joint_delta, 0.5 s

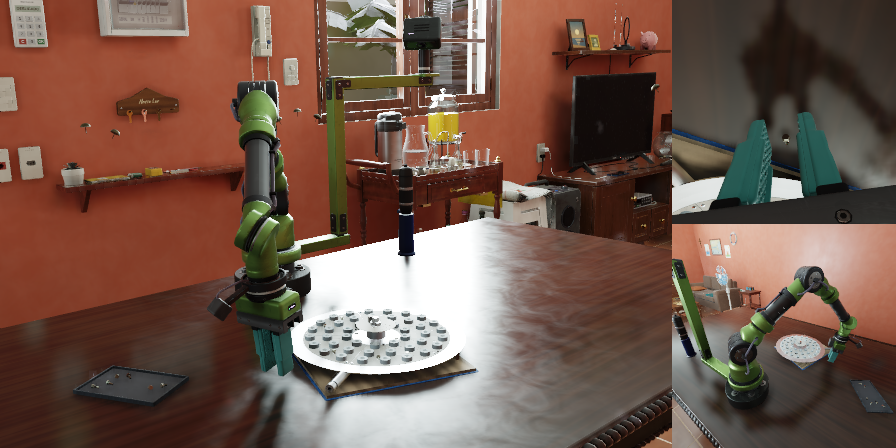R joints 34 42 0 90 -11 64 -162, 387 -243 784, -3 12 -99, -96 -29 0, 24. Camera 1256 -786 1228, -77 60 -21, 62 79 -3

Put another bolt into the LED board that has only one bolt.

R500508501506507483509487
